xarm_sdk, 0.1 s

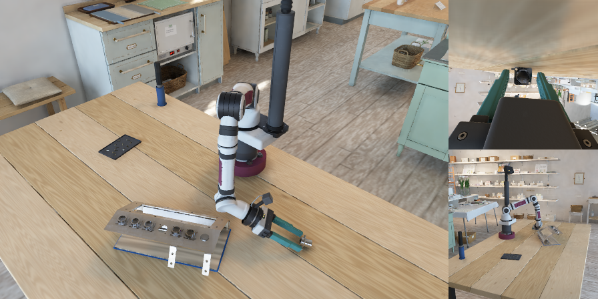R 191 369 20, -44 78 -45, -87 -49 0, 46. Camera 838 678 850, -59 -55 -59, -68 73 0
arm.set_servo_cartesian([191.0, 369.2, 19.6, -179.4, 63.4, -59.8])
arm.set_gripper_position(491)

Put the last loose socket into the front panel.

arm.set_servo_cartesian([190.3, 370.0, 18.6, -179.3, 63.3, -59.8])
